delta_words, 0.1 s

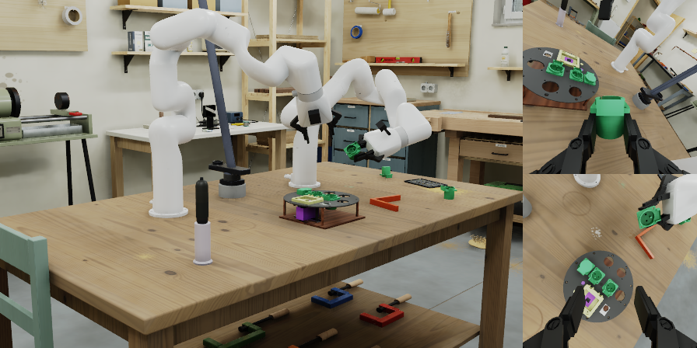R 178 229 1922, 22 84 50, 97 -20 -10, 66. L 328 315 2109, -91 28 -31, -41 -55 72, 34. Camera 498, 0 18 98, 100 0 0

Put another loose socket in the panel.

R right 27 away 27 tipaway 4 ccw 5 tipright 3 L left 27 up 12 near 23 tipnear 1 ccw 1 tipleft 6 close 9
